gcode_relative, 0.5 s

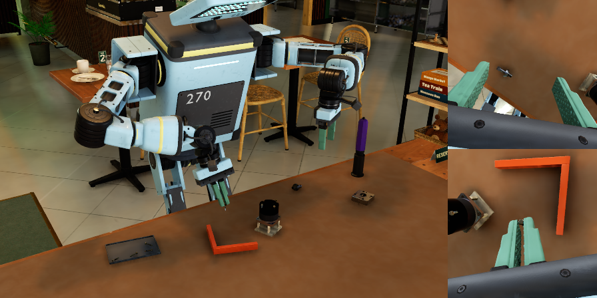R 429 -149 116, 34 16 -93, -11 -97 -20, 6. L 429 247 224, 0 0 -100, 50 -87 0, 80. Camera 1559 -826 870, -78 47 -40, 52 86 -1

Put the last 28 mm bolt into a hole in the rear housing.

T1 G91 G1 X10.6 Y100.3 Z22.0 A-10.4 B-18.3 C6.0 S3.5
